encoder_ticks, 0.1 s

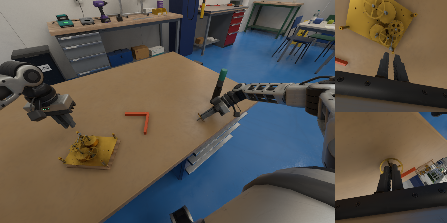R joints 59 68 -91 62 150 -65 93, 439 -389 29, 18 73 -66, -82 48 32, 5. L joints 75 30 -72 73 74 -95 -153, 543 179 138, 1 -1 -100, 24 97 -1, 12. Torso joints 393. Base. Head -25 45. Camera 114 -34 508, 64 -30 -71, -42 -91 0
2719,2818,1007,2749,3753,1307,3105,5,2898,2385,1233,2880,2893,966,305,12,393,0,0,2048,1767,2560

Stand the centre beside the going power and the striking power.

2725,2826,1008,2760,3747,1306,3114,0,2898,2386,1233,2881,2893,966,305,12,393,0,0,2048,1768,2560
